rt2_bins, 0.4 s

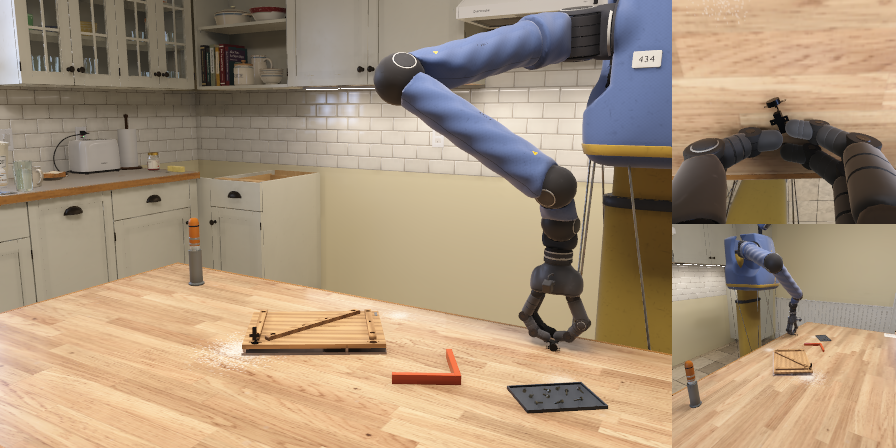R 494 -157 13, 0 0 -100, -8 -100 0, 0, tips 0 -13 159, 15 11 160, -15 6 159. Base. Camera 1839 131 523, -83 -53 -19, -54 84 0

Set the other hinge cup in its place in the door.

0 137 130 148 128 128 128 255 128 127 129 128 128 128 128 129 129 128 128 128
